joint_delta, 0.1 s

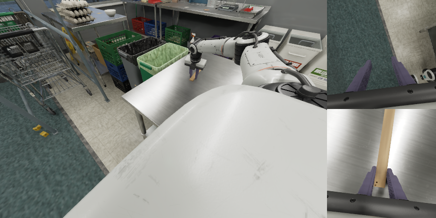R joints 84 74 -107 52 84 -61 64, 421 -754 16, 6 -34 -94, -99 -17 0, 30. L joints 103 58 -82 94 93 -98 26, 514 329 255, 20 -4 -98, -18 -98 0, 56. Torso joints 304. Base. Head -49 51. Camera 120 -57 508, 41 -48 -78, -75 -66 0

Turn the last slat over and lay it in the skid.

R502503500506497498503490 B500500500
